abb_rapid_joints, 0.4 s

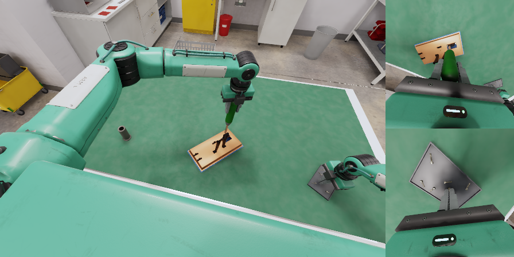R joints 53 69 -92 87 -103 53 97, 484 -523 15, 0 0 -100, -96 -27 0, 2. L joints 85 11 -94 83 84 -84 92, 605 -41 263, 3 0 -100, 34 -94 1, 33. Torso joints 750. Base. Camera 127 14 770, 56 14 -82, 23 -97 0
T_ROB_R: MoveAbsJ [53.2,68.8,-92.1,86.6,-103.2,52.8,96.9], vmax, fine, tool0;
T_ROB_R: g_MoveTo 1.7;
T_ROB_L: MoveAbsJ [84.5,11.0,-93.9,83.0,83.7,-83.8,92.3], vmax, fine, tool0;
T_ROB_L: g_MoveTo 33.2;
Set_torso [750.1];
Set_base [0.0,0.0,0.0];

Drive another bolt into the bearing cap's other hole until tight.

T_ROB_R: g_MoveTo 0.0;
T_ROB_L: MoveAbsJ [84.1,11.0,-93.9,82.7,83.8,-83.7,91.9], vmax, fine, tool0;
T_ROB_L: g_MoveTo 23.5;
